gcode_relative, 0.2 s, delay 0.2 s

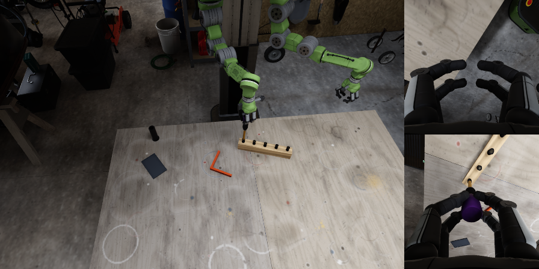R 621 -52 267, 4 1 -100, 94 34 4, 6, tips 20 -11 145, 18 11 146, -18 10 145, -18 -12 145. L 408 588 137, -1 0 -100, -86 -51 1, 16, tips 18 16 131, 18 -16 131, -18 -16 131, -18 16 131. Base. Camera 1436 -253 1286, -59 -3 -81, 4 100 -7

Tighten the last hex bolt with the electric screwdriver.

T1 G91 G1 X-0.6 Y-0.2 Z-0.6 A0.0 B0.0 C0.0 S0.0
T2 G91 G1 X0.0 Y0.0 Z0.0 A0.0 B0.0 C0.0 S15.9
